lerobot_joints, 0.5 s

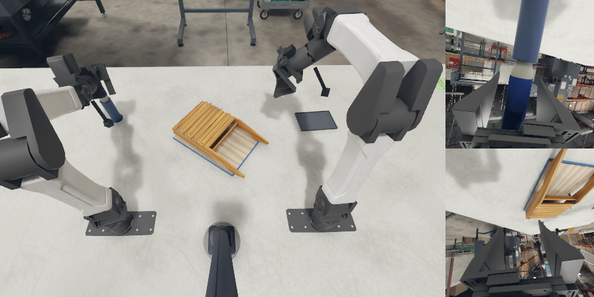R joints 5 16 77 69 53 -63, 447 -197 937, 19 62 -76, -96 29 -1, 70. L joints -18 -2 126 -10 88 -1, 493 432 897, 88 24 -42, -26 97 1, 75. Camera -90 -1 1392, 55 -1 -84, -2 -100 0
{"right_j1.pos": 4.6, "right_j2.pos": 16.4, "right_j3.pos": 76.6, "right_j4.pos": 69.4, "right_j5.pos": 52.8, "right_j6.pos": -63.0, "right_grip.pos": 93, "left_j1.pos": -17.5, "left_j2.pos": -1.5, "left_j3.pos": 126.3, "left_j4.pos": -10.1, "left_j5.pos": 87.9, "left_j6.pos": -1.5, "left_grip.pos": 100}

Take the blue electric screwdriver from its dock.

{"right_j1.pos": 4.6, "right_j2.pos": 16.4, "right_j3.pos": 76.6, "right_j4.pos": 69.4, "right_j5.pos": 52.8, "right_j6.pos": -63.0, "right_grip.pos": 93, "left_j1.pos": -17.5, "left_j2.pos": -1.6, "left_j3.pos": 126.1, "left_j4.pos": -10.1, "left_j5.pos": 87.9, "left_j6.pos": -1.5, "left_grip.pos": 49}
